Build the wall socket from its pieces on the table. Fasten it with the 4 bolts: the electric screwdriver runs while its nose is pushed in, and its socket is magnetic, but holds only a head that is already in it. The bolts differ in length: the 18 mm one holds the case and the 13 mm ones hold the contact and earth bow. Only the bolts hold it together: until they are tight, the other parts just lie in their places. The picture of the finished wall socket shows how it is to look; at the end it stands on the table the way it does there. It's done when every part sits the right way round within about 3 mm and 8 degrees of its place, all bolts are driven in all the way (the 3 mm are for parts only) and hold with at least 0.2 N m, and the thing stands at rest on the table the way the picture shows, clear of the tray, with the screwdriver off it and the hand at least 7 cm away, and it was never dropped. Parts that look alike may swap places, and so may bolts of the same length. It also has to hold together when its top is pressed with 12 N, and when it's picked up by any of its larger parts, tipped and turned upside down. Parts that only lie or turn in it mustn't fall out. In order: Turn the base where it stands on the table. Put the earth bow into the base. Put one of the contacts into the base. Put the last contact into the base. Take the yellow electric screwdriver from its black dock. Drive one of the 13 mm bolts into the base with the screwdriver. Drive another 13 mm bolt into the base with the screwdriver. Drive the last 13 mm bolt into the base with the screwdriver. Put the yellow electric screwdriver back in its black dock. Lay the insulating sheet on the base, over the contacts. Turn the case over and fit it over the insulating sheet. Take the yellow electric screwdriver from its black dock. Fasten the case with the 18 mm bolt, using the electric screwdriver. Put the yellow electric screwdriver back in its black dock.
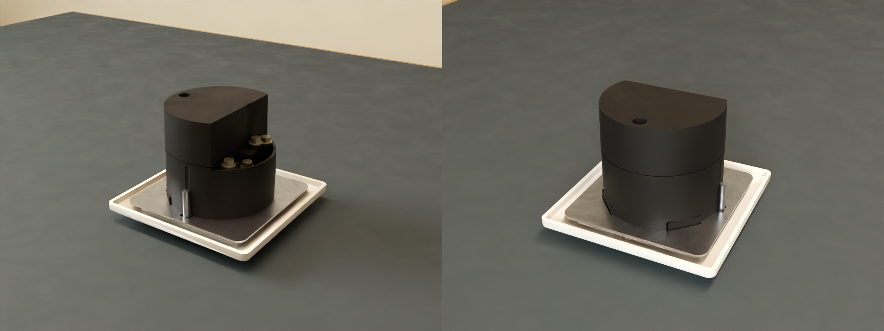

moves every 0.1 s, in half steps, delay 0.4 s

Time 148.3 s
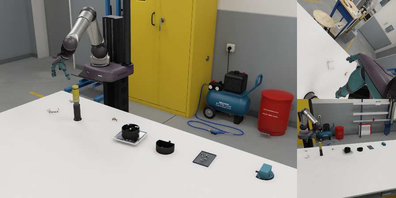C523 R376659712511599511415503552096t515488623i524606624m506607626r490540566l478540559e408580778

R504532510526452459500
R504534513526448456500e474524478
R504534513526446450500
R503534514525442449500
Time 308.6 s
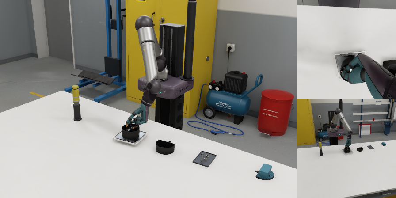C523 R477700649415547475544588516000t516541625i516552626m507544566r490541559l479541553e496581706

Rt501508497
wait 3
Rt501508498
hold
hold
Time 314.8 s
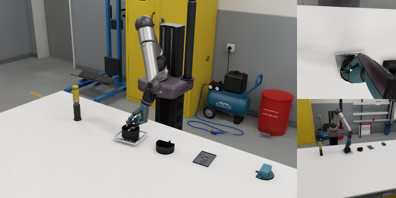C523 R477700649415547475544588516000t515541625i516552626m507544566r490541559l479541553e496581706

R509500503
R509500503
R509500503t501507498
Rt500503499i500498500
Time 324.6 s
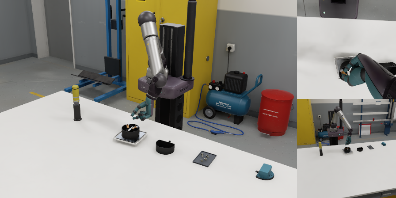C523 R484693654415547475544588516000t515536624i516557626m506544575r490540566l479539559e500576712

R500412503
R497406503t500490498i501509498
R499418501
R499438501
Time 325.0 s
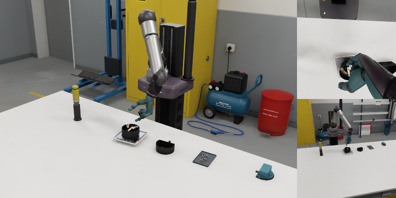C523 R484691654415547475544588516040t515509625i515585626m506544575r490540566l479539559e500575714

R500462503
hold
hold
hold
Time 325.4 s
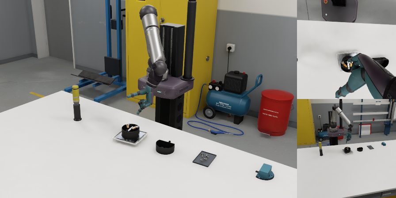C523 R484675654415547474544588516070t515488623i515603625m506544575r490540566l479539559e501570724

R499498501
hold
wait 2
R493500502496502499500
R482502499491504497500
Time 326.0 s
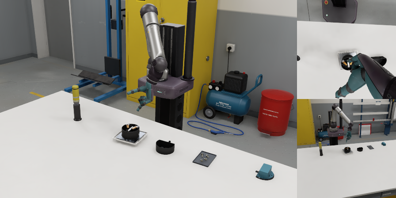C523 R484672654415547475544588516070t515488623i515603625m506544575r490540566l479539559e502569726

R467504497484508496500
R455508493477510495500
R443510493470514494500e485496519
R432510493464516491500
R422508495459518488500
R414506498456518486500i500503499
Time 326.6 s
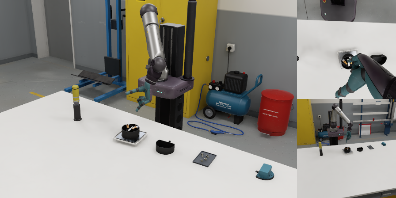C523 R482672653415547475545589512070t515488623i515603625m506544575r490540566l479539559e502568727

R411504504450520483500e484492537
R408502512449520479500
R410498522446520476500
R415492532446518473500
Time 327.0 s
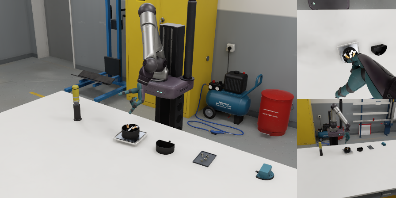C523 R472674652415546474549587492070t515488623i515603625m506544575r490540566l479539559e500568730

R418486540446516473500
R416474550444514475500e498492548
R408460559444512480500
R403442573446510487500
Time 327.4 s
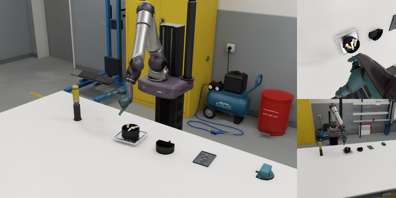C523 R457675652417547471555575463071t515488623i515605624m506544575r490540566l479539559e497567736

R395426588448508494500
R394412600449506504500
R401404613452504510500
R415402618456504514500
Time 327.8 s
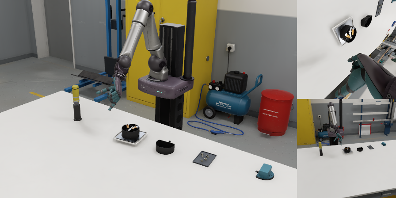C523 R443672659420548463560551438071t515488623i515605624m506544575r490540566l479539559e497565744

R432404621459504517500
R449410617465504516500
R466418611469504518500
R478426601474502516500
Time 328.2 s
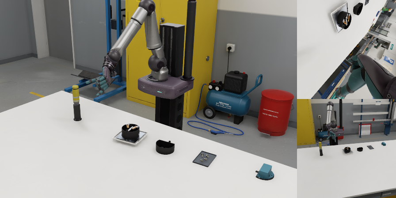C523 R428661671420539455558533425071t515488623i515605624m506544575r490540566l479539559e500564751

R488438588478502515500
R495448572482502513500
R499462557488502510500
R501472540490500507500
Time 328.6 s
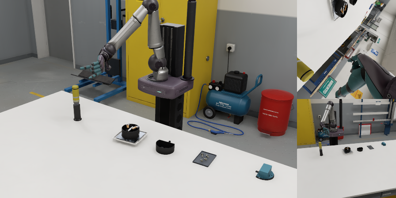C523 R417644692416520450554519418071t515488623i515605624m506544575r490540566l479539559e505563755

R502484524
R500492511
hold
hold
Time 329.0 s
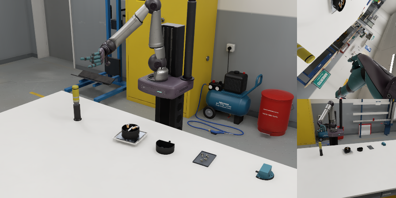C523 R415634705414508449552514416071t515488623i515605624m506544575r490540566l479539559e509562757

hold
hold
hold
R501504501
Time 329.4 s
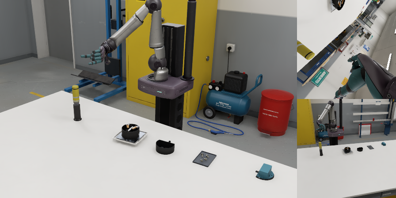C523 R415632708414506448552512415071t515488623i515605624m506544575r490540566l479539559e509562757

R501512501
R501528501
R500548500
R500570500
R499588501
R499602501
R501608501
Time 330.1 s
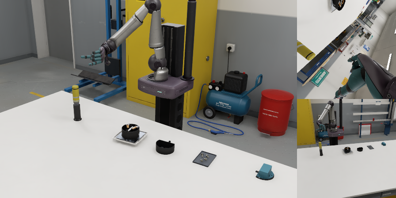C523 R415634708414506449552512415071t515488623i515605624m506544575r490540566l479539559e508562757

R501610501
R501608501
R499608501
R496606499
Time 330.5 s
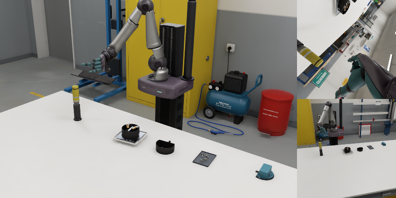C523 R415646708414506449552512415071t515488623i515605624m506544575r490540566l479539559e495565757

R491598495
R487584490
R484566488e431556500
R483546489
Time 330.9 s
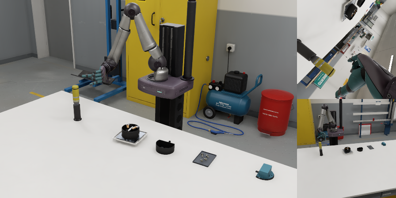C523 R415664708414506449552512415071t515488623i515605624m506544575r490540566l479539559e476572756

R486528492
hold
hold
hold
